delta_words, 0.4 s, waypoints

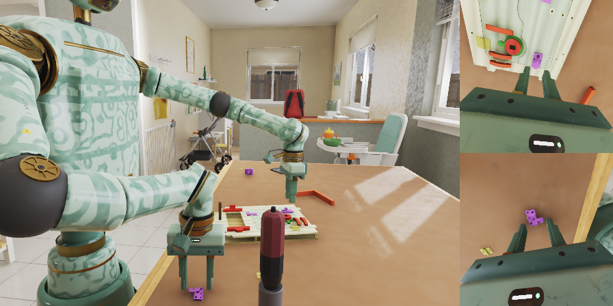R -67 388 556, -2 100 1, -100 -2 -2, 41. L 197 334 921, 0 100 0, -11 0 99, 26. Base. Camera 410, 0 20 98, 100 0 0

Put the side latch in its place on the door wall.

R down 9 near 1 cw 1 L tipaway 0 B500499500
